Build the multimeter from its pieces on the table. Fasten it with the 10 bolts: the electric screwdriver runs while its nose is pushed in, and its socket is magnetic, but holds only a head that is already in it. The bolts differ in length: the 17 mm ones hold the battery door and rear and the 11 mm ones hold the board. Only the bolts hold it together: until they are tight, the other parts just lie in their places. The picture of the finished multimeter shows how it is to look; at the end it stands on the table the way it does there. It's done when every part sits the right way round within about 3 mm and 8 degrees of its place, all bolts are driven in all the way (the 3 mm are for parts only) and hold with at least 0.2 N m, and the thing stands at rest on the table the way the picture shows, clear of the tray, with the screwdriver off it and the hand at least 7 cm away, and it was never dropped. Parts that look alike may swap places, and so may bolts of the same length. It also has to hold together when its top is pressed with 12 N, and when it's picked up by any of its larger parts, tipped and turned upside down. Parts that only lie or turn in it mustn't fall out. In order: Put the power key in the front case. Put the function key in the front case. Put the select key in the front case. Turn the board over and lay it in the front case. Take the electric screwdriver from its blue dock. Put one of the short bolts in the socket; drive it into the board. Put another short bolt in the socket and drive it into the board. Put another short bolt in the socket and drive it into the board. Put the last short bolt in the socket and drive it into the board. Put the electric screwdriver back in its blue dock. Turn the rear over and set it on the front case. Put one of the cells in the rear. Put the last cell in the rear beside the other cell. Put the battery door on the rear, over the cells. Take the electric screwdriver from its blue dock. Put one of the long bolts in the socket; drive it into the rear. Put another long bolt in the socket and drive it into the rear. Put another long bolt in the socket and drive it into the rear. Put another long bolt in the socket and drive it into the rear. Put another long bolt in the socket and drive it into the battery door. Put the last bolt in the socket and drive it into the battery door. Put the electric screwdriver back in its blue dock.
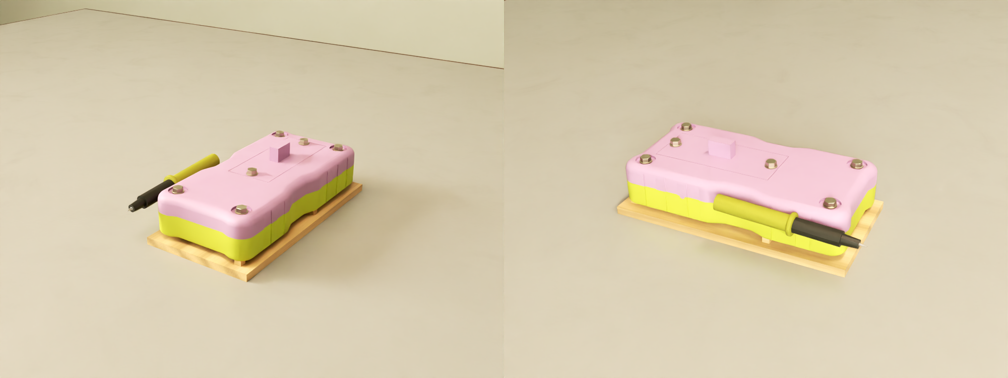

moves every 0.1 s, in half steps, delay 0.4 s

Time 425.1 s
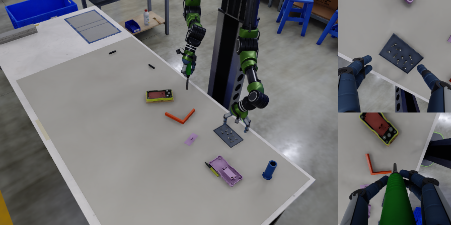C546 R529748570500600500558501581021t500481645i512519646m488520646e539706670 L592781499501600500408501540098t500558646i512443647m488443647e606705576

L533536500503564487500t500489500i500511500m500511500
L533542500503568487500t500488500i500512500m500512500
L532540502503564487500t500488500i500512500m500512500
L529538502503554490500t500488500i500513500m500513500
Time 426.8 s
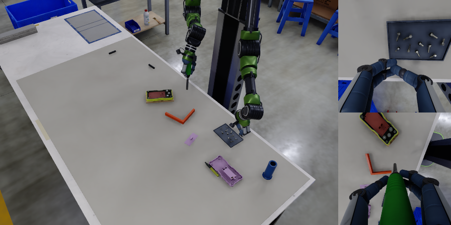C546 R529748570500600500558501581021t500481645i512519646m488520646e539706670 L602794499514599499453508588000t500501639i512496642m488496643e605701562

Ri500491497 Lt500504502
hold
hold
hold
hold
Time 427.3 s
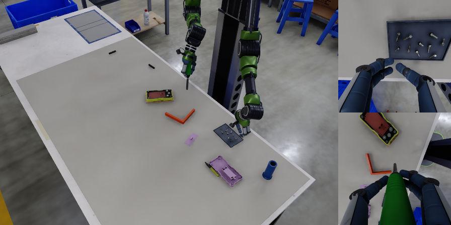C546 R529748570500600500558501581021t500481645i512519646m488520646e539706670 L602794499514599499453508588007t500513645i512489646m488489646e605701562

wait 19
L497502500
L491510498498498499500
L485520493498496499500
L479530491
Rt500513495 L481530492500496500500
L487526495
L494516498
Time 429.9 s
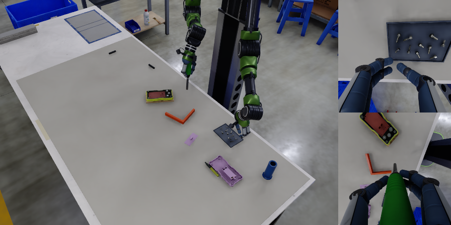C546 R529748570500600499558501581021t500481645i512519646m488520646e539706670 L601796498515599498452509588008t500513645i512488646m488488647e604700561

hold
hold
hold
hold
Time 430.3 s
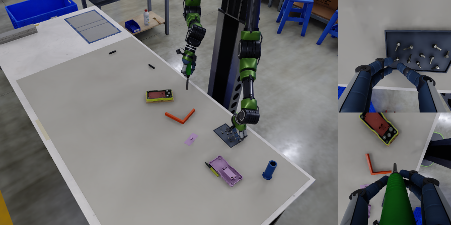C546 R529748570500600500558501581021t500481645i512519646m488520646e539706670 L598801497515599499451508587008t500513645i512488646m488488647e603697554

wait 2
L500498503
L500500503
hold
L500502503
L500502503
L500504503
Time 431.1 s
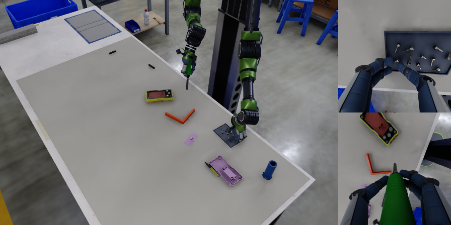C546 R529748570500600500558501581021t500481645i512519646m488520646e539706670 L598801497515599499451508587008t500513645i512488646m488488647e603697554

hold
L500502503
L500498503
hold
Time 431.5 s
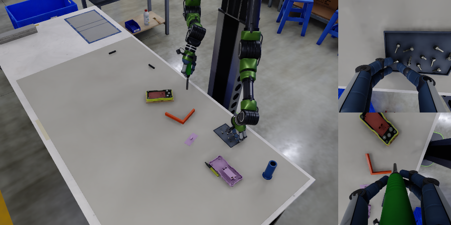C546 R529748570500600499558501581021t500481645i512519646m488520646e539706670 L598802497515599499451508587008t500513645i512488646m488488647e603697553

hold
hold
hold
hold
hold
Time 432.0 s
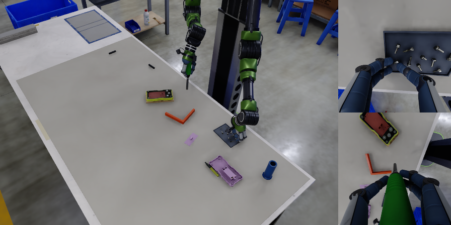C546 R529748570500600500558501581021t500481645i512519646m488520646e539706670 L598802497514599499451508587008t500513645i512488646m488488647e603696553

hold
L502498504
Lt500501500
hold
Lt500496500i500504500m500504500
Lm500505500
Lt500496500i500505500m500505500
L500500503t500495500i500505500m500505500
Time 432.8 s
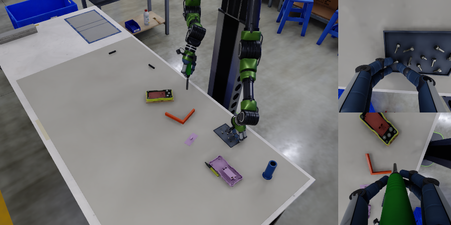C546 R529748570500600500558501581021t500481645i512519646m488520646e539706670 L598802497515599499451508587008t500513645i512488646m488488647e603697553

Lt500499499i500501499m500502499
Lt500493497i500505498m500506498
Lt500488494i500509496m500510495
Lt500486493i500511495m500512495
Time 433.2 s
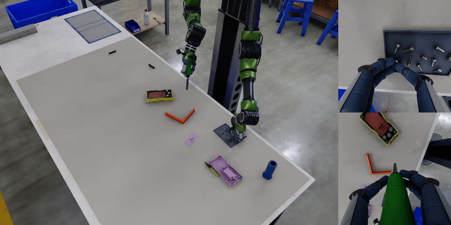C546 R529748570500600500558501581021t500481645i512519646m488520646e539706670 L598802497515599499451508587000t500508645i512493647m488494647e603697553

L500498503m500510495
hold
Li500507497
L500498503t500494497i500504498m500506497
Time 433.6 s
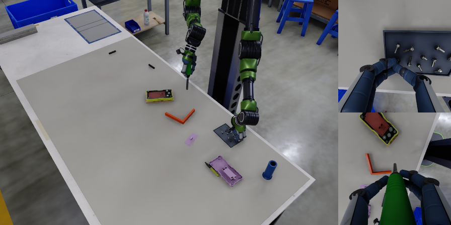C546 R529748570500600500558501581021t500481645i512519646m488520646e539706670 L598803497515599499451508587000t500503643i512497645m488497645e603696553

Lt500498500i500501500m500503499
Lt500500501i500499501m500501500
Lm500502499
Lt500498499i500501500m500503499
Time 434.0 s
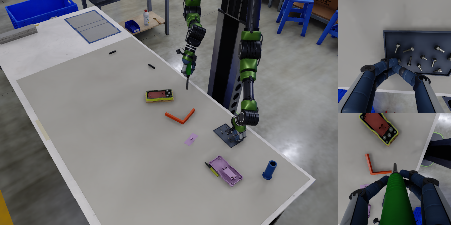C546 R529748570500600499558501581021t500481645i512519646m488520646e539706670 L598803497515599499451508587000t500502643i512498644m488497645e603696553

Lt500496498i500502499m500505498
Lt500495498i500503499
Lt500495498m500506498
L499496504t500494497i500503499m500507497
